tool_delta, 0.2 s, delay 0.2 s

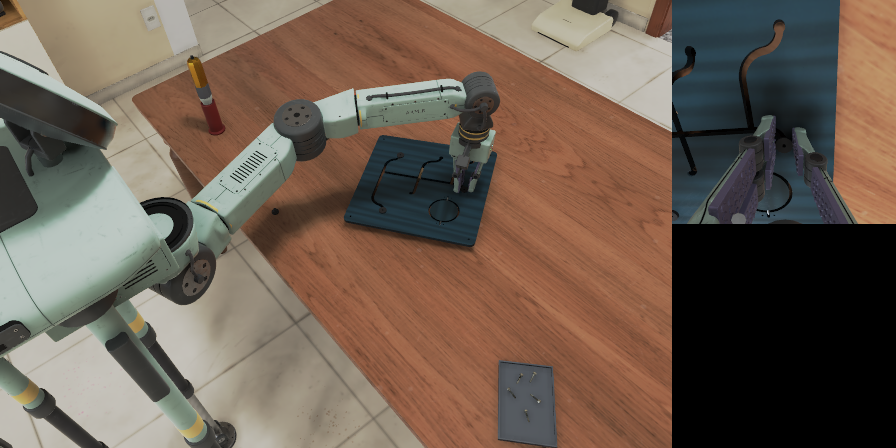R 194 973 927, -5 100 -1, 91 4 -42, 17. Base. Camera 1014, -8 76 65, 99 11 0

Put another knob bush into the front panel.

R500500502500500500484 B500500500
